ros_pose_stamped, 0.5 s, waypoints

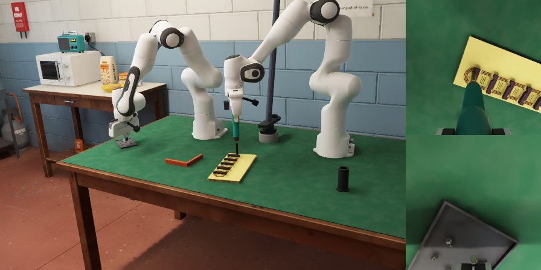R 371 -682 42, 0 0 -100, 100 -1 0, 2. L 307 -20 206, 0 0 -100, 83 55 0, 34. Camera 1935 899 729, -79 -54 -30, -54 84 -7
right_pose: {position: {x: 0.3711, y: -0.6818, z: 0.0418}, orientation: {x: 0.711, y: 0.703, z: 0.002, w: 0.000}}
right_gripper: {position: 0.0018}
left_pose: {position: {x: 0.3069, y: -0.0200, z: 0.2059}, orientation: {x: -0.474, y: -0.881, z: -0.002, w: 0.000}}
left_gripper: {position: 0.0342}

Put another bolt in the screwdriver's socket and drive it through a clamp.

right_pose: {position: {x: 0.3831, y: -0.5905, z: 0.0618}, orientation: {x: 0.706, y: 0.708, z: 0.004, w: -0.001}}
right_gripper: {position: 0.0003}
left_pose: {position: {x: 0.3066, y: -0.0199, z: 0.2069}, orientation: {x: -0.473, y: -0.881, z: -0.002, w: -0.001}}
left_gripper: {position: 0.0011}
